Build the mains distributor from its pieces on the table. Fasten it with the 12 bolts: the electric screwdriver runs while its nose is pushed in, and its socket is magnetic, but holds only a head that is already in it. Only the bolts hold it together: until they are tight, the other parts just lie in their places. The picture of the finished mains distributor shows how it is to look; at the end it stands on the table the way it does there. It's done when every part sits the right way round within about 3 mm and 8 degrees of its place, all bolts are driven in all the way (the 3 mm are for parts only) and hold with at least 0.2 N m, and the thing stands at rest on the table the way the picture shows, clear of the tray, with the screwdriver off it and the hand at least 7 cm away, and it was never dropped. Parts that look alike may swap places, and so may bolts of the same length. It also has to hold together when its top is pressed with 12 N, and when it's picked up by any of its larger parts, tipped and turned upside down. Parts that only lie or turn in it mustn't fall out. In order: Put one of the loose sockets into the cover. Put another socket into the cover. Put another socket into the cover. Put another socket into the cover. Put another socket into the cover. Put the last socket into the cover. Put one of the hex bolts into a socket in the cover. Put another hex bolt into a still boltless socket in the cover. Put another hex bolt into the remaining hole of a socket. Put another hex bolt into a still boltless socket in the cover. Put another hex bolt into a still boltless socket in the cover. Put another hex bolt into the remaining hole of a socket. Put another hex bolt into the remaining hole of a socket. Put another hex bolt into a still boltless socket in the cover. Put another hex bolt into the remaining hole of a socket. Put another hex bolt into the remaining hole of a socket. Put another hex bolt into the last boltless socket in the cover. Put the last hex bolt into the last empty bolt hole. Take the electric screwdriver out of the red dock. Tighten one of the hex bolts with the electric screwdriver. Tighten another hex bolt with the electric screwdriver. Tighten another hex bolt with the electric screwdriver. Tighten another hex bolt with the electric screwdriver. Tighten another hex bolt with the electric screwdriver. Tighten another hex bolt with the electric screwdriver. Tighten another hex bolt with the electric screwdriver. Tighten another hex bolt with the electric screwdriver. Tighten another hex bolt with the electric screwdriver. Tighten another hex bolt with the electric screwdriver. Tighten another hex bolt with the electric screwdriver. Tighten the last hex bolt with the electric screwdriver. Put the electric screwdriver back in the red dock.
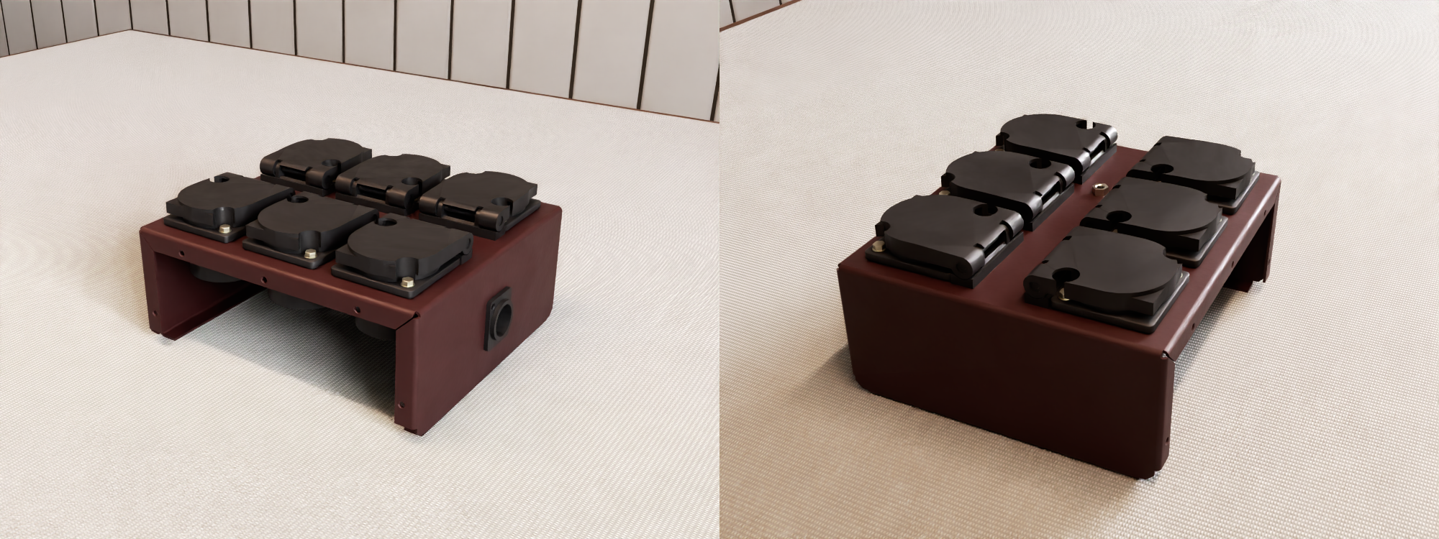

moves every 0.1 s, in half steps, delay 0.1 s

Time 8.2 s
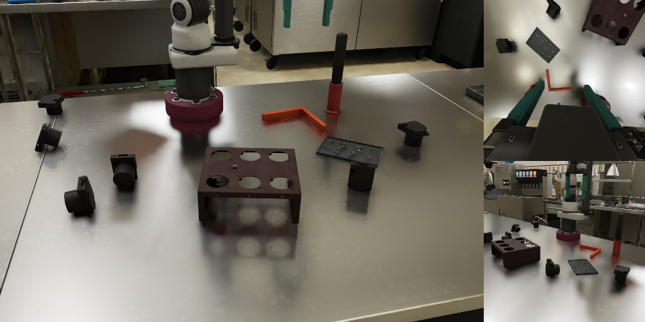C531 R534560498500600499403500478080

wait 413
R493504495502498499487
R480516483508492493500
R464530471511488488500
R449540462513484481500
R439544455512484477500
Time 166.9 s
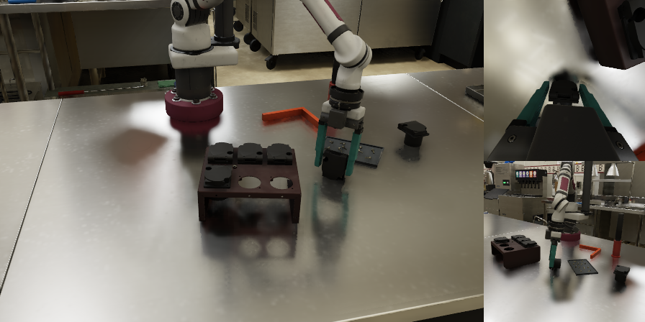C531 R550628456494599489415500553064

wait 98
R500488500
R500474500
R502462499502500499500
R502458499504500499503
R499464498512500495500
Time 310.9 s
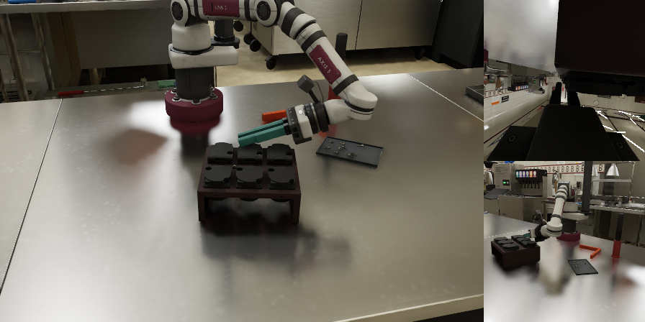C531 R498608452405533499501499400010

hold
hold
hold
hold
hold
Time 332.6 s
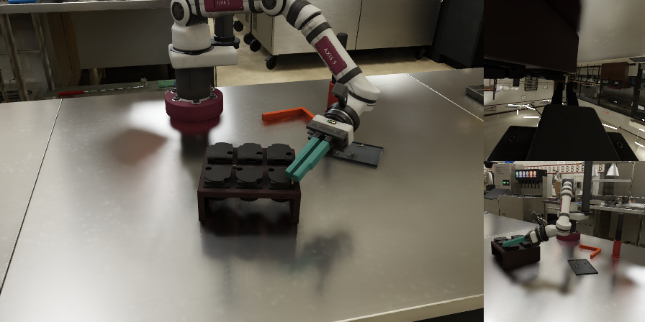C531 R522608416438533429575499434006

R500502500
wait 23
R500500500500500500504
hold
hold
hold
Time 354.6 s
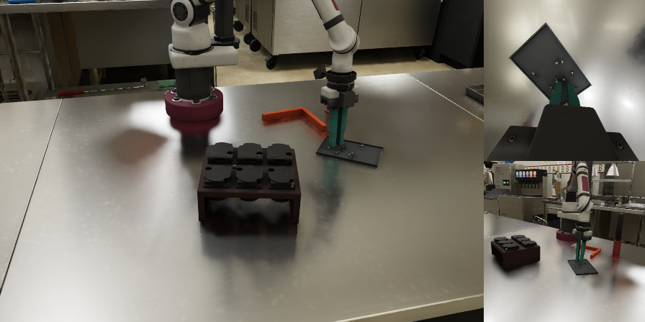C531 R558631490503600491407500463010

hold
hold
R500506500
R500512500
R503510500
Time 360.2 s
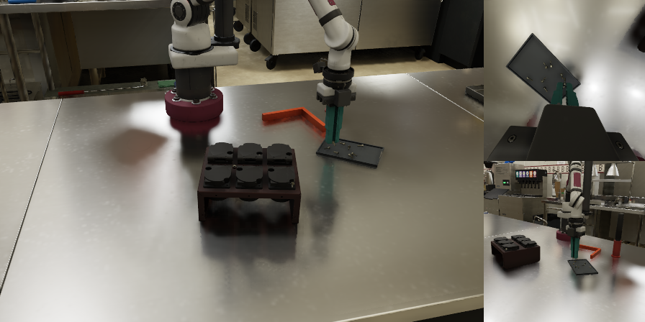C531 R551624484504600506403505478007

R433464460545540490500
R433464460543540489500
R432464458544540486500
R434462457542540485500
R435458456542542485500
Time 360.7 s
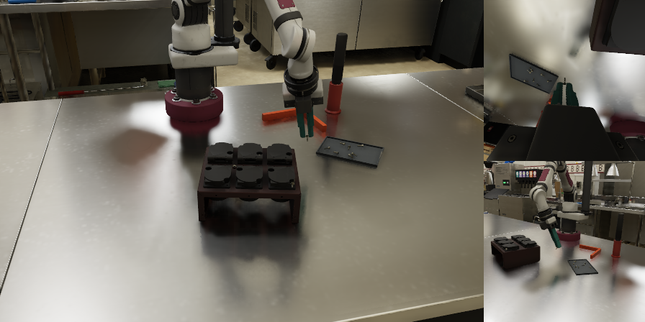C531 R531613472527587542404519523007

R432460456542542485500
R429462455541540483500
R430466452541540483500
R430470450541542483500
R430478447540544482500
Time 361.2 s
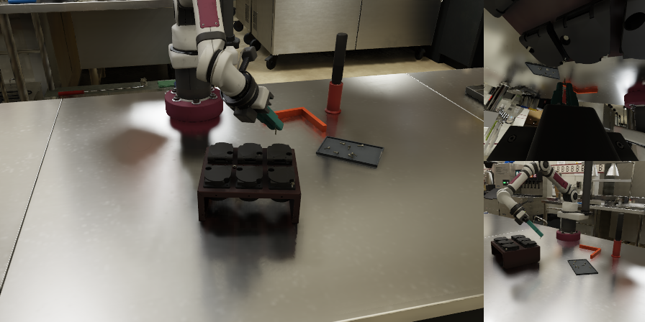C531 R513603460558562553424516564007

R430488441538544483500
R433500441535540485500
R440510449531536487500
R450516461524528487500
R466520474515520493500
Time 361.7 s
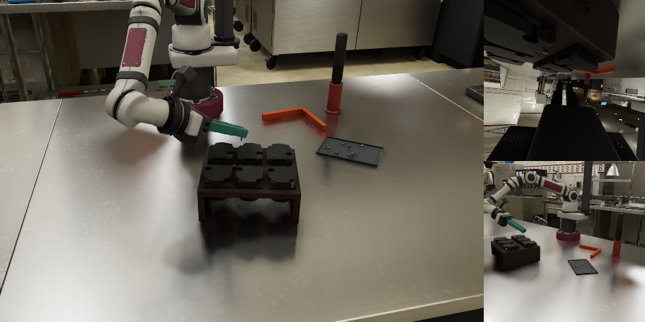C531 R497602448581538545450503587007

R481520484507512496500
R492514494
R499510498
R501510502
hold
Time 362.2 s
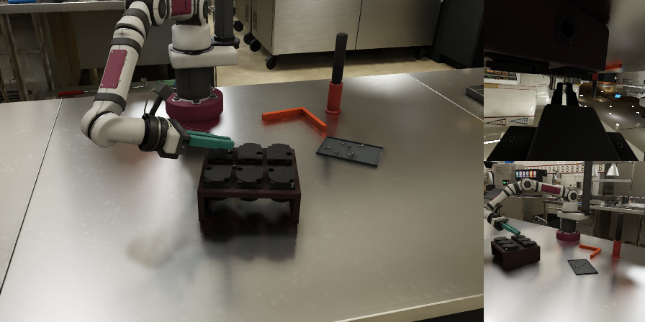C531 R494606445585534541457500590007

R500502500
hold
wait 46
R502502499503500500500
R503502495
R503504495
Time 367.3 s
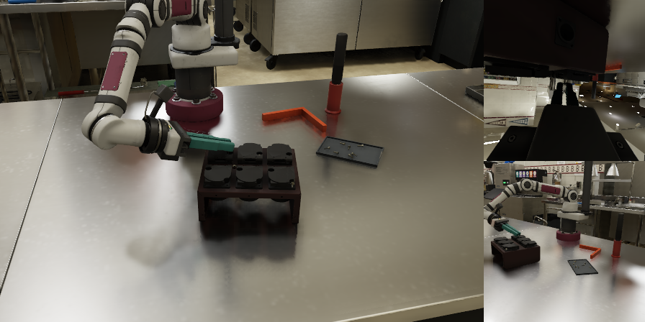C531 R494607445585534541457499590007

R500508497
R500508500
R500504500
hold
hold
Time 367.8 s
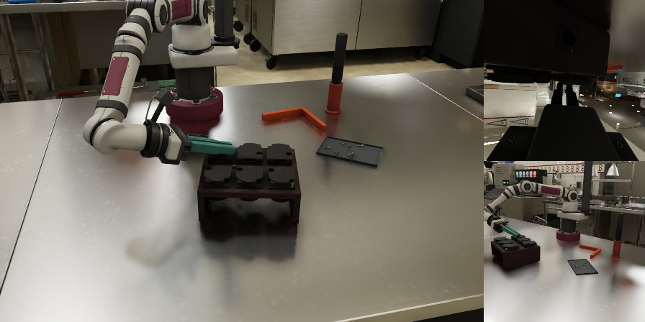C531 R494608444585534541457499590007

hold
hold
hold
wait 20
R500500500500500500503
hold
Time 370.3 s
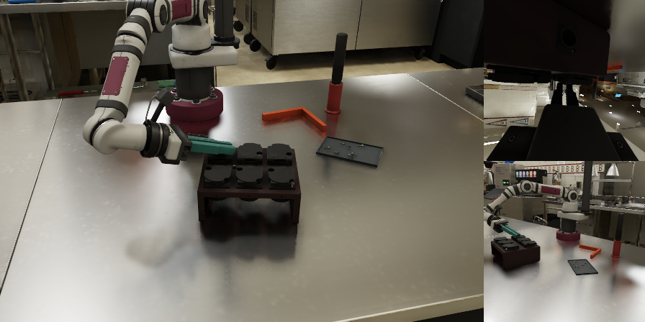C531 R494608444585534541457499590007

hold
hold
hold
hold
hold
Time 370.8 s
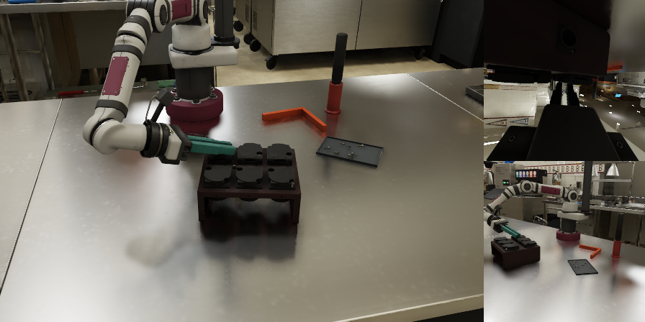C531 R494608444585534541457499590009

hold
hold
hold
hold
hold
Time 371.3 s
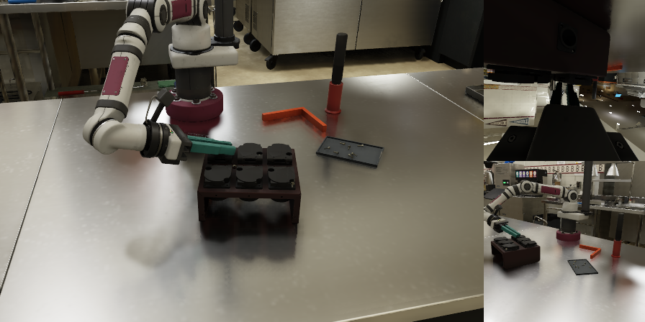C531 R494608444585534541457499590009

hold
hold
hold
hold
hold
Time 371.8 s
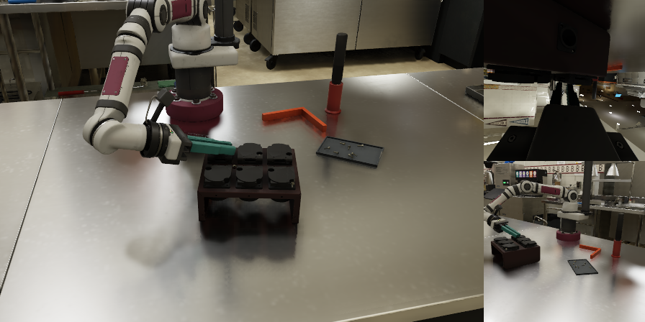C531 R494608444585534541457499590009

hold
hold
hold
hold
hold
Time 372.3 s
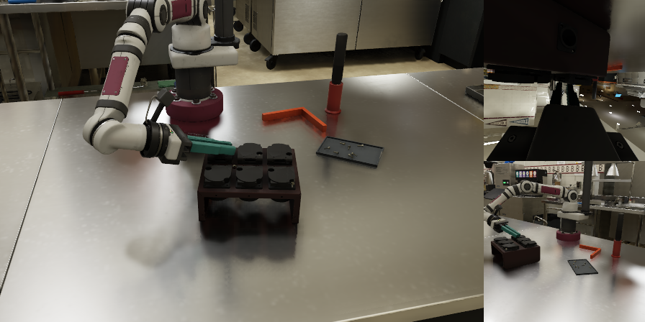C531 R494608444585534541457499590009

hold
hold
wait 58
R504492502501500504500
R510484505501498507500
R520480514502498514500
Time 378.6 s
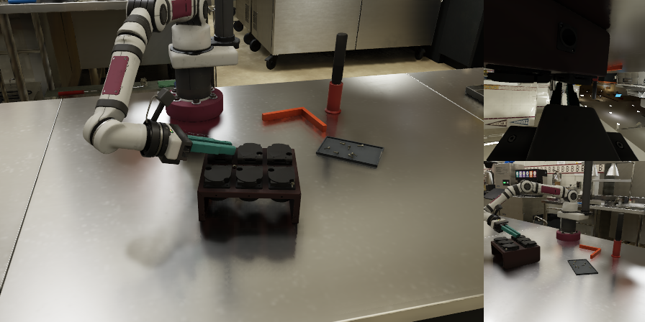C531 R495607445584535541457498590009

R532482522501498523500
R549486535501496531500
R562490547499496538500
R571496555497498545500
R575504556495500549500
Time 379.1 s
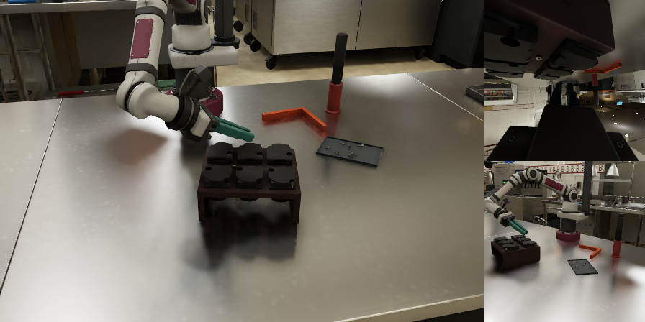C531 R507603453571556543457487589009

R577514558495504552500
R577522558492506552500
R573530553488506550500
R569534549487508549500
R566536546484510546500
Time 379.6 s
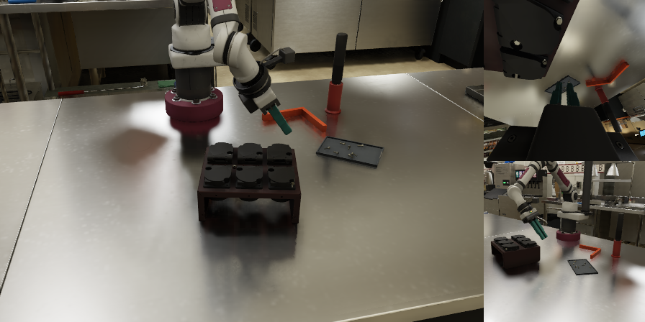C531 R529610469536587533472476593009

R561536545482512540500
R556534547480512535500
R556532547479512534500
R555532548479512531500
R555532545480512528500
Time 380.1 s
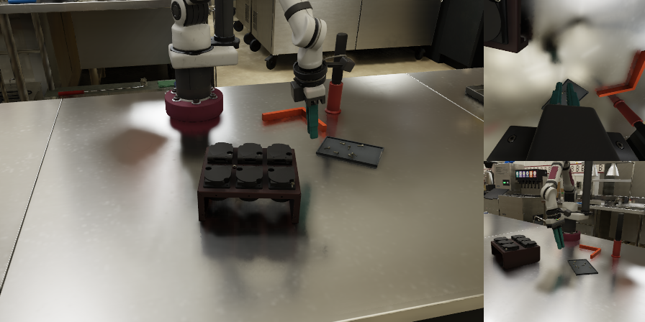C531 R544618480509598516487486598009

R548534540480510523500
R540534534480510517500
R525532523485508510500
R515528514491504505500
R507518508
